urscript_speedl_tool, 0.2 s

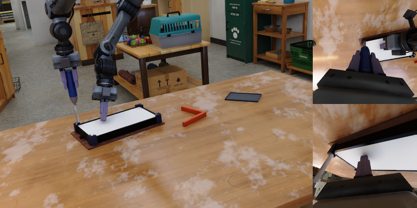R -263 532 1337, -10 84 -53, 93 27 25, 0. L -364 381 1327, 1 100 -1, 99 -1 16, 30. Base. Camera 583, -3 35 94, 100 10 0

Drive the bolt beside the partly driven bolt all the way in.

speedl(in_tool([0.000, 0.000, 0.000, 0.00, 0.00, 0.00]), a=5) # right
rq_move(255) # right
speedl(in_tool([0.001, -0.002, 0.001, 0.00, 0.00, 0.00]), a=5) # left
rq_move(255) # left
set_base([0.000, 0.000, 0.00])
